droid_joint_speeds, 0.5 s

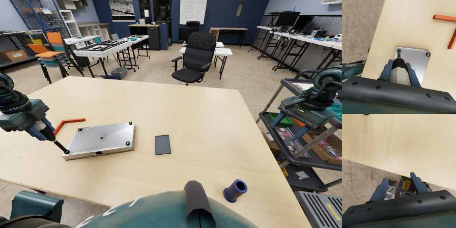R joints 80 63 -70 95 -94 101 -89, 469 -361 182, -1 1 -100, 87 50 0, 60. L joints 94 102 -88 106 -89 96 108, 306 532 176, 0 0 -100, 97 22 0, 33. Torso joints 340. Base. Head 10 41. Camera 112 14 516, 74 13 -65, 17 -98 0

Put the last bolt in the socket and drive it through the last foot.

[0.00, 0.00, 0.00, 0.00, 0.00, 0.00, 0.00, 0.46, -0.01, 0.00, -0.01, 0.00, 0.00, -0.02, 0.00, 1.00, 0.000, 0.000, 0.000, 0.000, 0.00, 0.00]
